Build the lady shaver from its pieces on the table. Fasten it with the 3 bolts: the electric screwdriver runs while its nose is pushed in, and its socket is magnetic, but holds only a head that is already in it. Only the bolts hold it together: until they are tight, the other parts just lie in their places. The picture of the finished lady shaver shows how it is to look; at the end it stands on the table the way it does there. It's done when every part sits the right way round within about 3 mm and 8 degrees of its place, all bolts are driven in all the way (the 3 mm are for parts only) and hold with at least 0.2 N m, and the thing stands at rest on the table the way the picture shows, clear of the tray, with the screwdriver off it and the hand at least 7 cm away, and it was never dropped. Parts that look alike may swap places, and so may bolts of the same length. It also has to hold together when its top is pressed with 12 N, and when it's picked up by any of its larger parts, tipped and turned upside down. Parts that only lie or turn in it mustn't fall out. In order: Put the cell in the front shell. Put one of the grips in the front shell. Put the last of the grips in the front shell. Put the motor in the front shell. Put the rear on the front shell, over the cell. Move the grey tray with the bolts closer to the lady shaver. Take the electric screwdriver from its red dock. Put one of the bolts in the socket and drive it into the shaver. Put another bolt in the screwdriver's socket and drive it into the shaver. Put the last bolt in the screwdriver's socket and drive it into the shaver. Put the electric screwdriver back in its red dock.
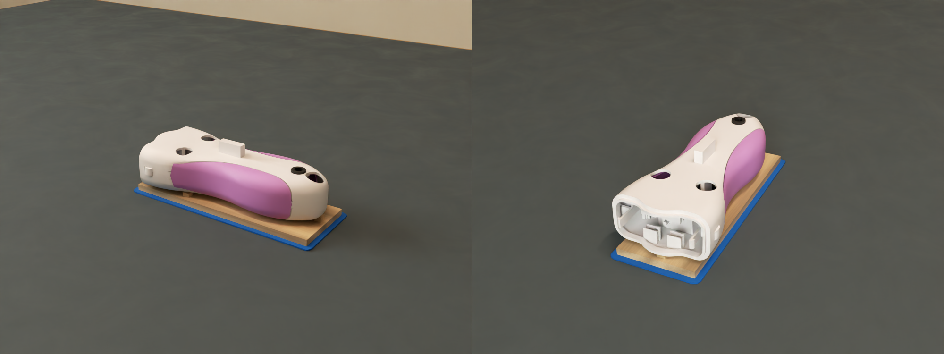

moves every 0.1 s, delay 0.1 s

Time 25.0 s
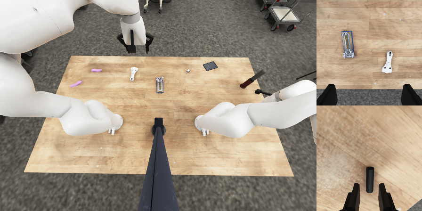C568 R684682319500600500581500558028e613562270 L473606371500600500400500502089e406554289

R501513500501502500500
R501514499
R501512500500501500500
R500510501
R500508500
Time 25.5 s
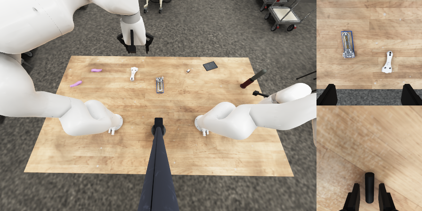C568 R685689319500600500583500556028e618565269 L473606371500600500400500502089e406554289

R499505500
hold
hold
R500500500500500500479
hold
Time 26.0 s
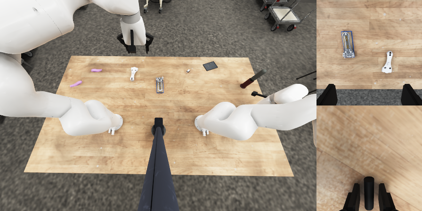C568 R685690320500600500583500556028e619566269 L473606371500600500400500502089e406554289

hold
hold
hold
hold
hold
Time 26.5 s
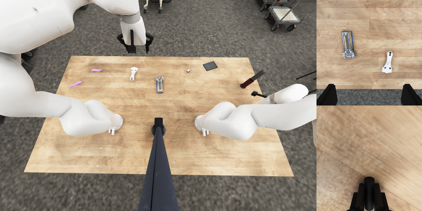C568 R685690320500600500583500556013e619566269 L473606371500600500400500502089e406554289

hold
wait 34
R500497500 L498501501500500500460
R501491500 L493505502500500500460
R501484501500499500500 L485510505500499500460
R499477503500497500500 L477514508500498500500
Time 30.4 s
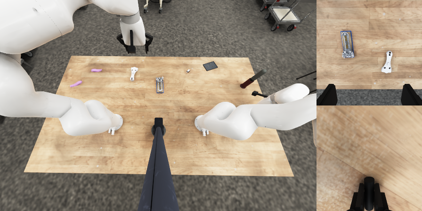C568 R685688320500600500582500557013e617564269 L471607372500600500400500502087e404554289

R493472509500494500500e479487509 L469518511500496500460
R482470519500488501500 L462522515500493500500
R473472526500483501500 L458524517500491500500
R467476528499481501500 L457525517500489500500
R464480528500480501500 L457524517501488500500
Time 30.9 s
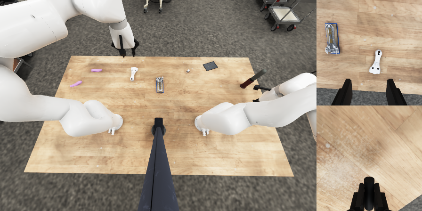C568 R676673329501600500569500573013e603558273 L451618379500600500401500490043e401555285

R462483527500479501500 L455523516501486500500
R460485526500478501500 L453523514500485500500
R458487528500477501500 L452522513500484500500
R457489526500478500500e504508483 L454521513501483500500
R455490525500478500500 L456520515501482500500
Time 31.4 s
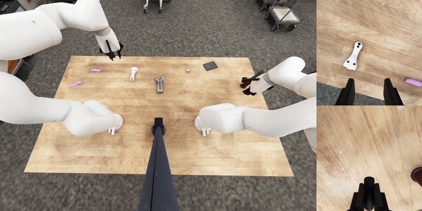C568 R655664344500600500534500594013e601561262 L426631388501600499407500462044e402555285

R452491524500478500500 L455521516500481501500
R453492522500478501500 L457521515500481501500
R452494519500478501500 L458521515501480500500
R451496518500479501500 L459522517501479500500
R449498516500479500500 L460522518501480500500
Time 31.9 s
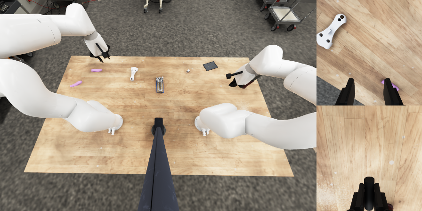C568 R628660356500600500492500600013e604564258 L402643396501600500428500431044e409553295

R447498515500479500500 L459524517500479500500
R446499514500480501500e514501510 L457524516501478501500
R449500512500480501500 L458524516501479501500
R450502510500480501500 L457525515501478500500
R449503509500480501500 L459527513501478500500
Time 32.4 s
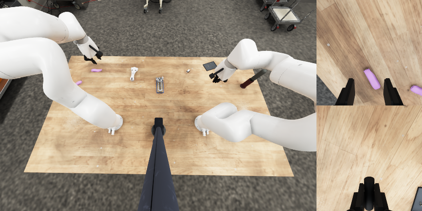C568 R599659364500600500454500589013e610563264 L379656406500600500461500408044e419556317

R450504509500481501500 L461530512501479500500
R451504509500481500500 L464534513501481500500e505523545
R451503509500481501500 L470537512500483500500
R448503507500481501500 L479535509500488501500
R447504506501482501500 L488529505501493501500
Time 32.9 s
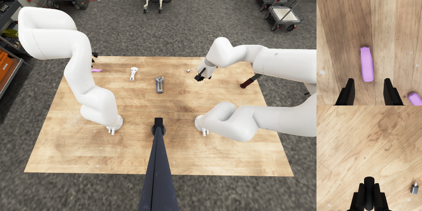C568 R572661368500600499425501566013e608558280 L359674412500600499497499400044e420569339

R448505506501483501500 L497522502
R449507505500483501500 L500513501
R449508505500482501500 L501506500
R450510504501483500500
R449510503501484501500
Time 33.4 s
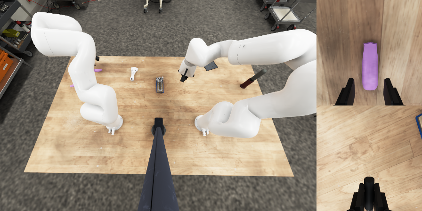C568 R543665371500600499407500537013e593553295 L357682413499600500501500400044e419571342

R448512501500484501500
R449513500501485501500
R449516497501485501500
R452517497501486501500
R459519497500488500500
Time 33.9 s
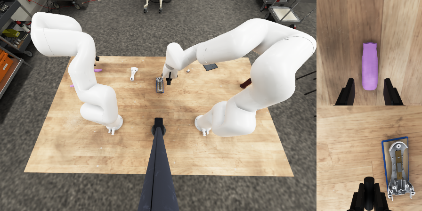C568 R515673370500600500400500509013e569555302 L357682413499600500501500400044e419571342

R471521498500492500500
R483522499500495501500
R493518501e481507502
R499512502
hold
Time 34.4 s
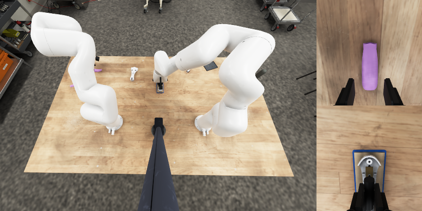C568 R503683369500600499400500497013e555559304 L357682413499600500501500400044e419571342

R501502501
hold
hold
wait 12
R500501500500500499500
R500502500
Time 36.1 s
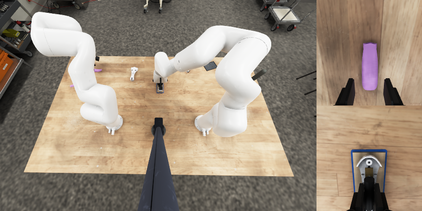C568 R504684369500600500400500497013e555559304 L357682413499600500501500400044e419571342

R500503499
R500503499
hold
R500500500
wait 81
R500500500500500500514
R500500500500499500507 L500505500
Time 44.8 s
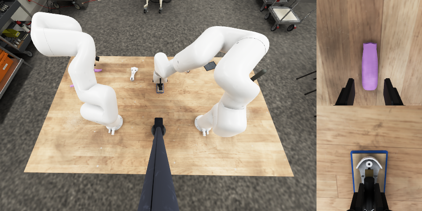C568 R504685369500600500400500497013e554560304 L357682413499600500501500400044e419571342

L500511500
L500515499
L499513499
L499511499
L501511500500500500476
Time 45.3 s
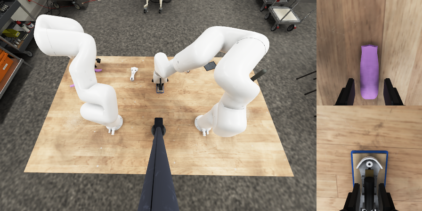C568 R504685369500600500400500496021e554560304 L357689412499600500501500400044e419574345

R500495501 L501507500
R500489501 L500502500
R500485501
R501487499
R500488500
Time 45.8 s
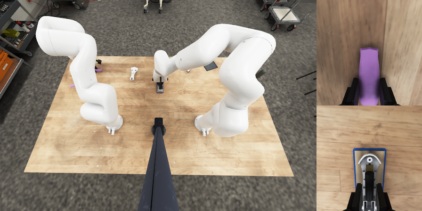C568 R504680369500600500400500497020e558558303 L357690412499600500501500400030e418574346

R499490499
R499493500
hold
hold
hold
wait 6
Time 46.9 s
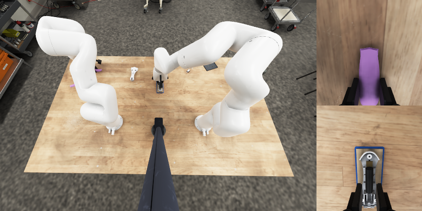C568 R504677369500600500400500496020e560557303 L357690412499600500501500400030e419574346

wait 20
R500499500 L500499500
R500493500499501500500 L500493500
R499487502498503501500 L500485500
R496482508494510505500 L503476499501501500500
R494481511488517507500 L508472496502503500500
R490480517483523509500 L519468495506506502500
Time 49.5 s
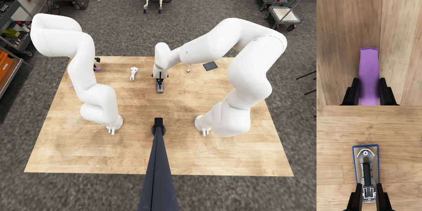C568 R502669372494599491401495511020e562557304 L359681412499600503499503400030e419569340

R488485517478526509500 L530470492508509504500e510472456
R487488519475527508500 L540475492510510506500
R486490519474527507500 L545480490511511507500
R487491518472526505500 L543488490510511507500
R487491518471525503500e481528538 L539492491509509506500
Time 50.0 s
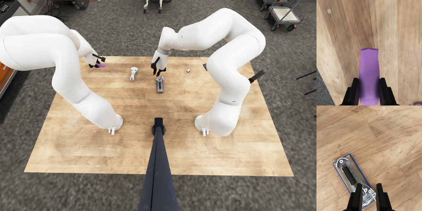C568 R495663382468585458420500560020e552565318 L379668407491597522479520404030e418555312

R487492520469524502500 L537493493508509505500
R486493519468521501500 L534492495507508504500
R488495518466519498500 L535492494507508505500
R487495516466517497500 L534493493507508506500
R487496516465515497500 L539493491507508506500
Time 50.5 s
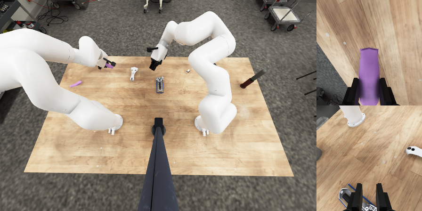C568 R487658391448553433448543574020e548585341 L399664403486591538462530413030e409553296

R487496514465513496500 L542492491508508507500
R486497512468510495500 L544492490508508508500
R485497510471507496500 L546491490507508508500
R486500505477504497500 L546491492507508508500
R487501500484503498500 L549492492507507508500
